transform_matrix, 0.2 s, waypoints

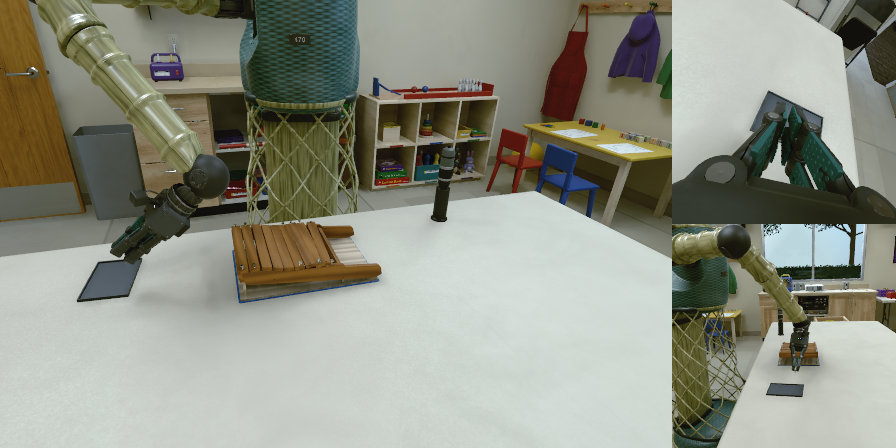R 714 -358 91, 6 -76 -65, -96 -23 17, 6. Base. Camera 1463 4 517, -89 8 -45, 8 100 2
matrix: 0.275 -0.959 0.063 0.714 -0.615 -0.226 -0.756 -0.358 0.739 0.169 -0.652 0.091; gripper: 0.006
base: 0.000 0.000 0.000

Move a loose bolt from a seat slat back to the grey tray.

matrix: 0.123 -0.986 0.111 0.709 -0.566 -0.162 -0.808 -0.401 0.815 0.037 -0.578 0.074; gripper: 0.000
